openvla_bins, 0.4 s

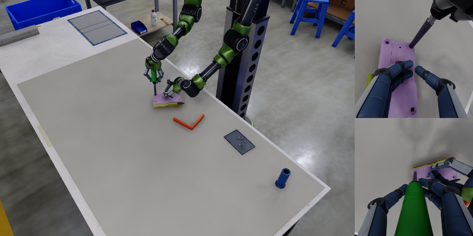R -135 -223 1692, -2 68 73, 100 8 -5, 18, tips 0 -17 145, 12 17 146, -12 18 146. L -65 -158 1760, -63 30 71, 2 -92 40, 3, tips 0 11 145, 12 -10 147, -12 -8 146. Base. Camera 1995, 0 -69 -73

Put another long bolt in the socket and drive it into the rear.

128 126 125 128 128 128 6 128 130 127 128 128 128 128 127 127 128 127 126 128 128 128 9 128 128 128 128 128 128 128 127 129 128 128 128
